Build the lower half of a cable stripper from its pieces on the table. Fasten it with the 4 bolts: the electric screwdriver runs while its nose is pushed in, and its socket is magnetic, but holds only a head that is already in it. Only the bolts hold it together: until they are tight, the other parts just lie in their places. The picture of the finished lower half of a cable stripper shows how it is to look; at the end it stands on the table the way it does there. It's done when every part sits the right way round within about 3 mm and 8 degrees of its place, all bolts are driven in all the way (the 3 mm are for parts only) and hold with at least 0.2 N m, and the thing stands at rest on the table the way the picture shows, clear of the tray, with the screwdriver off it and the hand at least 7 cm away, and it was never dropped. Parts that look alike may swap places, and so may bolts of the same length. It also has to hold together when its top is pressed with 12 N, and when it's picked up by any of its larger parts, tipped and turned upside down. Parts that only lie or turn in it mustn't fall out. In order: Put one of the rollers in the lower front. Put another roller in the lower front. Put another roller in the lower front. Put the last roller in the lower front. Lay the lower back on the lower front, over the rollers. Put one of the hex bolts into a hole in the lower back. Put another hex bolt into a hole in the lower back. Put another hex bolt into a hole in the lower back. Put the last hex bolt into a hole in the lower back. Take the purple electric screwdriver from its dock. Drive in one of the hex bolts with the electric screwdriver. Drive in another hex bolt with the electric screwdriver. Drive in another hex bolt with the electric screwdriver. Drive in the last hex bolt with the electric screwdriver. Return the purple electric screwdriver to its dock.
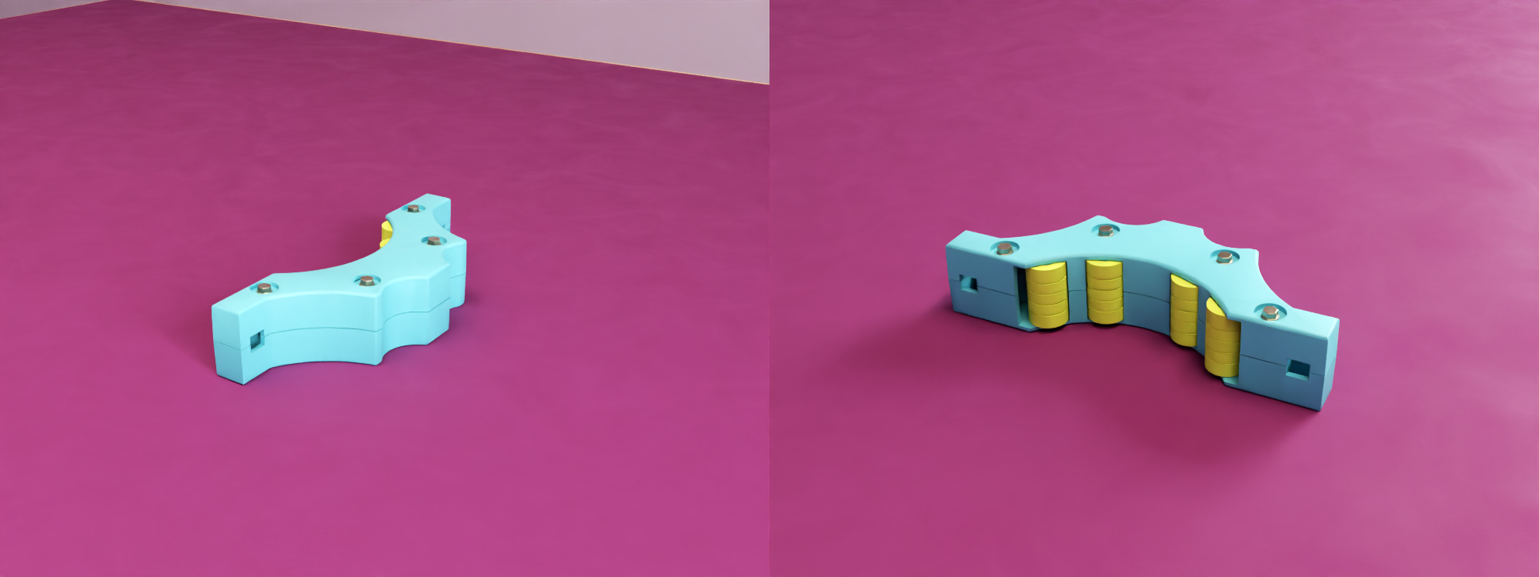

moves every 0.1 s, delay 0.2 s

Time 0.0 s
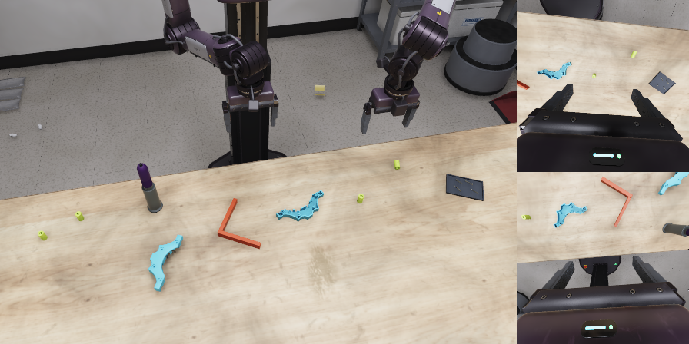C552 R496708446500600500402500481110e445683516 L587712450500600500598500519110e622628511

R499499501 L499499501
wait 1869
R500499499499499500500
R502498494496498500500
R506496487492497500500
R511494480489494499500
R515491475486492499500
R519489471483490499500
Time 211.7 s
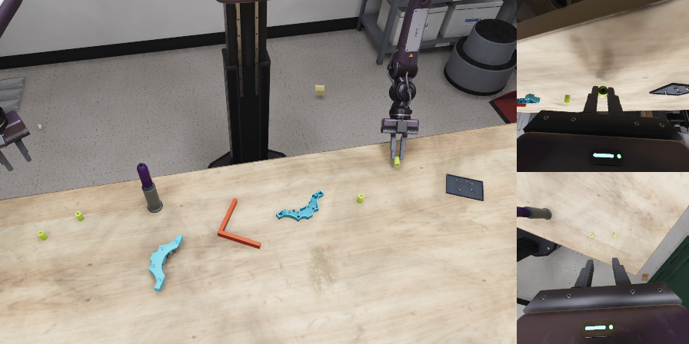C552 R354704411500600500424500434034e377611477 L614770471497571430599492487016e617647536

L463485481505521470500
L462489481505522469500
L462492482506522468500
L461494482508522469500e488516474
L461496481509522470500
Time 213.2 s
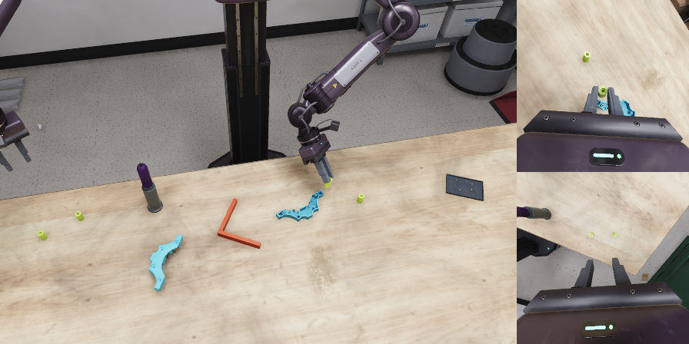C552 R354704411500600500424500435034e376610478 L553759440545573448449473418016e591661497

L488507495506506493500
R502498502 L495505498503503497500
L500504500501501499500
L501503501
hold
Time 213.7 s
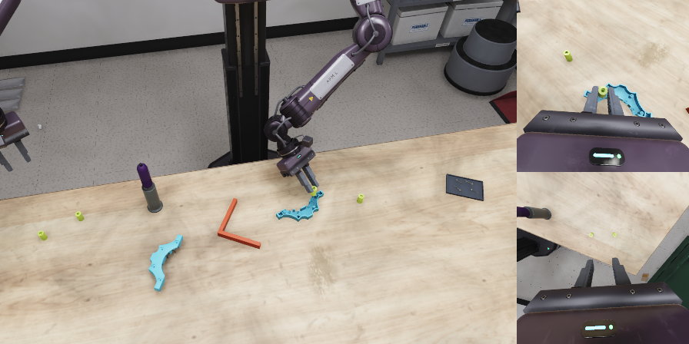C552 R354704411500600500424500434034e376610478 L543763435552570451432500427016e576666493

L500500501
hold
hold
hold
hold
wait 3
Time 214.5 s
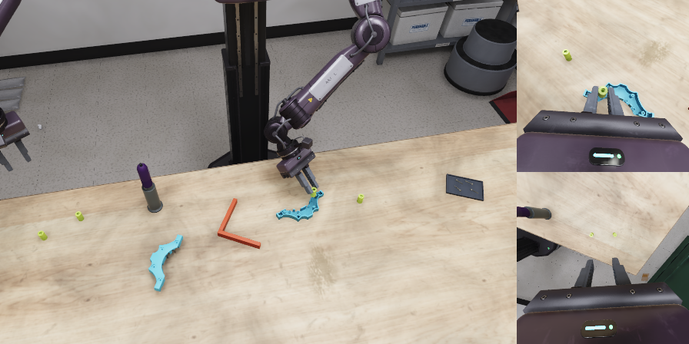C552 R354704411500600500424500434034e376610478 L543764435552570452432500427016e576667493

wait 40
L501501501501500504500
L502504501502500510500
L504508501503500514500
L504510501503500515500
L503509500502500512500
L502507500
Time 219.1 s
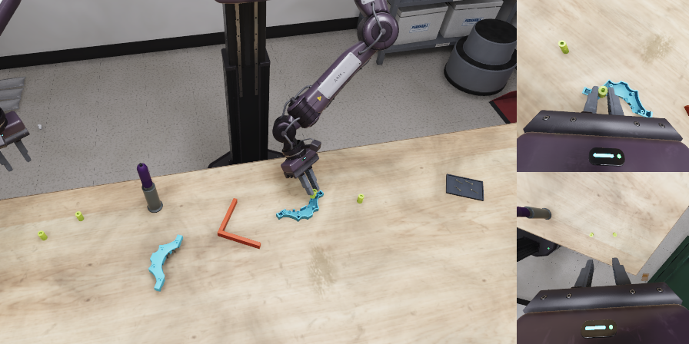C552 R354704411500600500424500434034e376610478 L544767435541579454433492427016e581666495

L501506501
L499505502
L500504502
L501503501
L501502501
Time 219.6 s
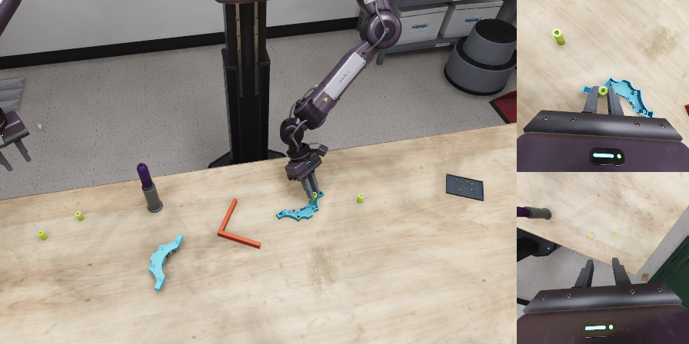C552 R354704411500600500424500434034e376610478 L544771434534583455433488427016e583666497

hold
L499500502500500501500
L498501502
L498501502500500499500
L499499501499500497500
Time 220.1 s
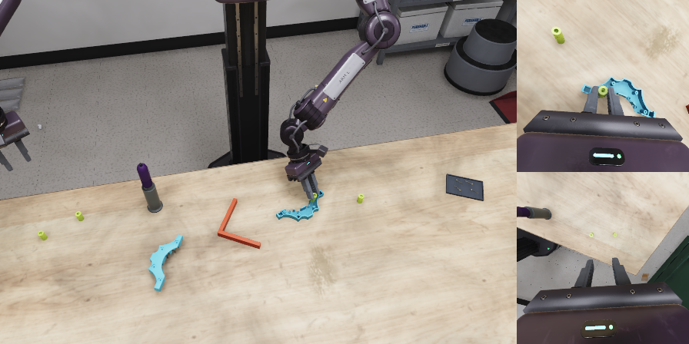C552 R354704411500600500424500435034e376610478 L544772435534583455433487426016e582667497

L499499501498500494500
L498500501497500490500
L498501502497500488500
L499501502497500489500
L500500502498500493500
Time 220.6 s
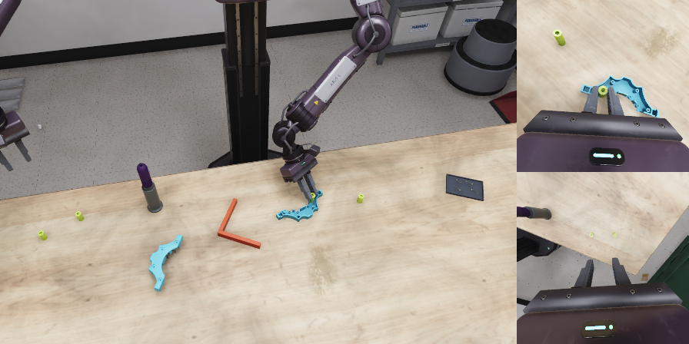C552 R354704411500600500424500434034e376610478 L542772435543577453432493427016e577668495

L502500501
hold
hold
hold
hold
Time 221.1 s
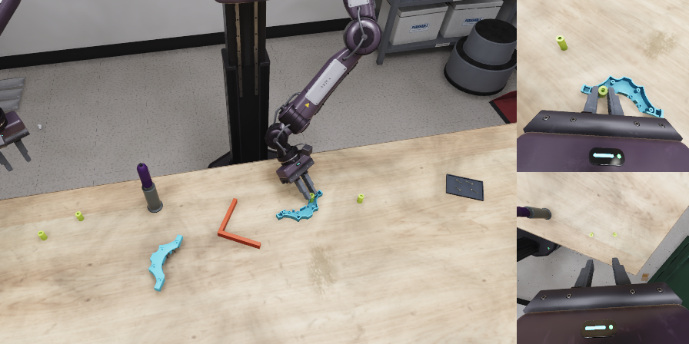C552 R354704411500600500424500434034e376610478 L542773435550572451432497427016e571669494

hold
hold
hold
hold
L502500501500500500515
L502500501500500500507
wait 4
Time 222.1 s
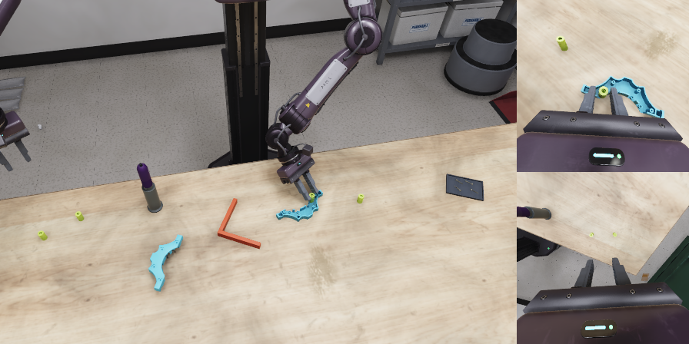C552 R354704411500600500424500434034e376610478 L543773435550572451432498427025e571669494

hold
hold
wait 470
R501496499 L500496501
R502492496 L501492501
R503487492 L503484501500502500500
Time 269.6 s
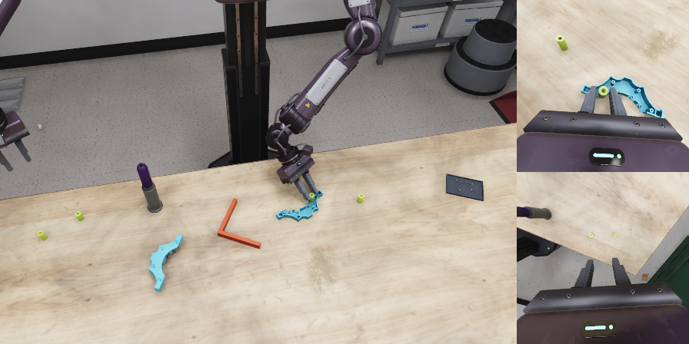C552 R354704411500600500424500435034e376610478 L543773435550572451432498427023e571669494

R502482488 L506475501501505500510
R503479486 L509465500501510500500
R504478486 L511457500501513501500
R504482489 L514453501501516501500
R504487492 L517451503501518500500
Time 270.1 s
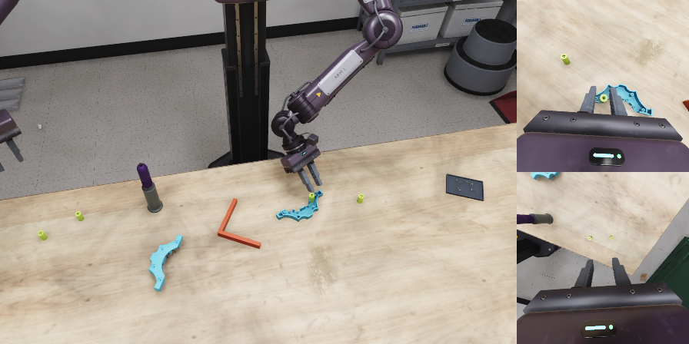C552 R355696404500600500424500434034e379609472 L545759435544573447424498435032e582663493

R502493497 L518450503501516499500
R501497500 L517449501500514499500
L518450500499511499500
L519451501499509500500
L519452501499508500500
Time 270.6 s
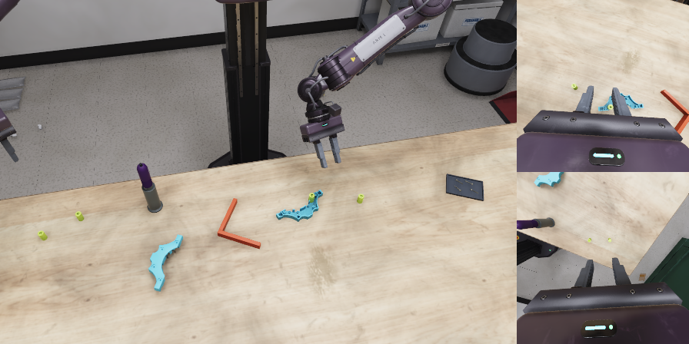C552 R356691400500600500424500434034e382608468 L554732435527573438409499459033e606641492

L519454501499507499500
L518455501499507499500
L517455500499507499500
L515458501499506499500
L514464503499505499500
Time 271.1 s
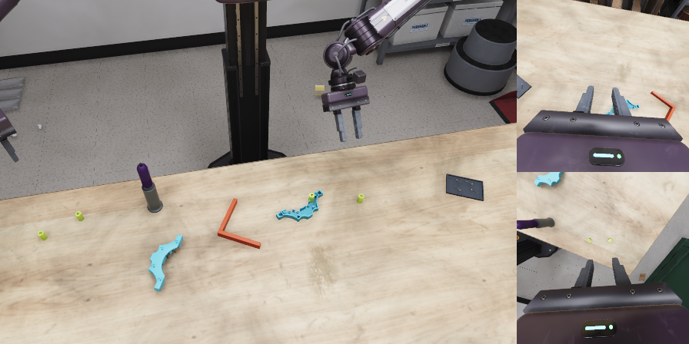C552 R356691400500600500424500434034e383608468 L563706436518572433404499473033e622623506

R501499502 L511474503499504500500
L507483503499502500500
L504491502
hold
hold
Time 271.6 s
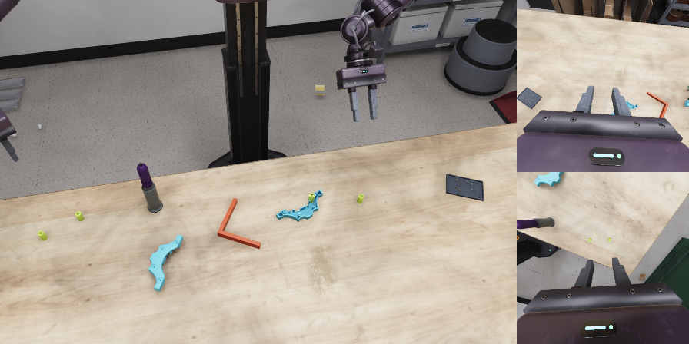C552 R356691401500600500424500434034e383608467 L568691436514571431402500480033e627615521

hold
hold
hold
hold
hold
hold
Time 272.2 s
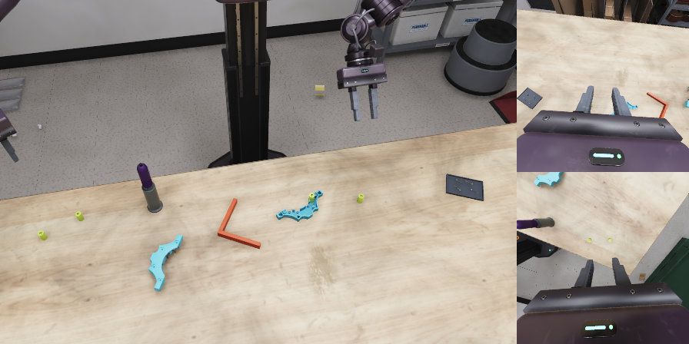C552 R356691401500600500424500434034e383608468 L568691436514571431402500480033e627615521

B500504498
B499516491
B499531482
R506495504499500500500 B499541475
B499543475
B499536480
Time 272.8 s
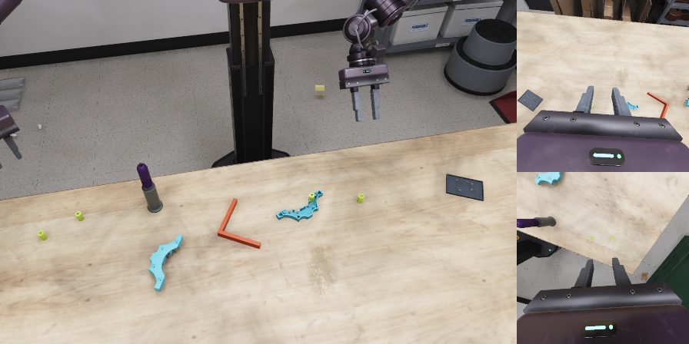C552 R356693405500600500423500437034e387608473 L570690435513571431401501483033e633615519

B500522488
L492499498500501499500
hold
hold
hold
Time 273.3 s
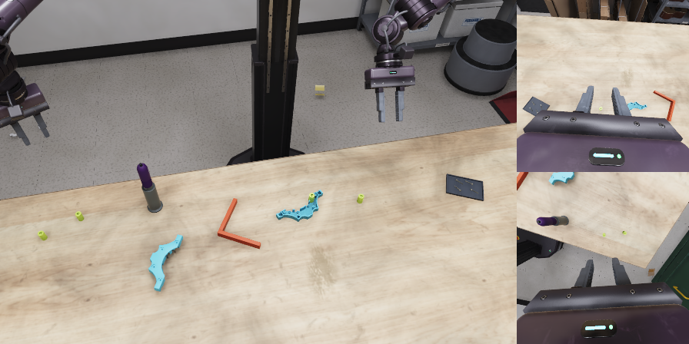C552 R368690418499600499419499441034e399608482 L583691435507571430401499489033e647615513

hold
L509501504
hold
hold
hold
